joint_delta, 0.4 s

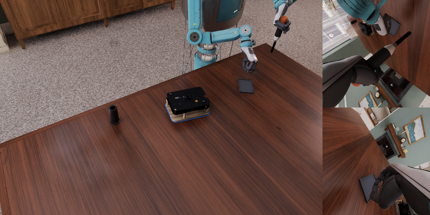R joints 22 15 -40 105 -27 -91 49, 490 -190 812, 10 -32 -94, 94 -27 20, 0, tips 18 38 106, 19 52 108, 7 45 64. L joints 61 18 -60 111 18 -61 -51, 569 -32 1061, 96 1 -27, 5 97 24, 0, tips 37 -65 102, 19 -34 73, 5 -34 72. Torso joints 307. Base. Camera 1125 -1255 1698, -56 41 -72, 59 81 0

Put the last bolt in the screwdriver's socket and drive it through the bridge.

R503526413511428528445500t501502498i500497498m500500500 L509495497500518498493500t497495497i503488482m501491480 B500500500
